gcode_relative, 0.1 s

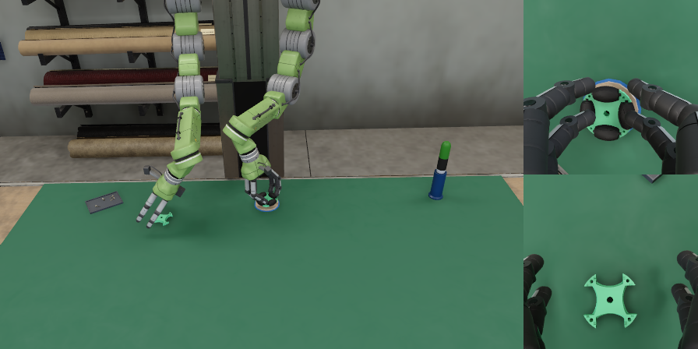R 522 -302 49, -10 -55 -83, -98 18 0, 126, tips 18 -72 147, 18 72 147, -18 72 147, -18 -72 147. L 480 69 59, 3 32 -95, 59 -77 -24, 30, tips 18 23 147, 18 -23 147, -18 -23 147, -18 23 146. Base. Camera 1722 96 963, -83 -3 -55, -1 100 -3

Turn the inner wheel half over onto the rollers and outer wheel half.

T1 G91 G1 X0.0 Y-0.2 Z-1.5 A0.0 B0.0 C0.0 S83.4
T1 M100 (thumb) 0.0 13.8 1.2
T1 M100 (index) 0.0 -20.0 0.3
T1 M100 (middle) 0.0 -20.0 0.4
T1 M100 (ring) 0.0 20.1 0.4
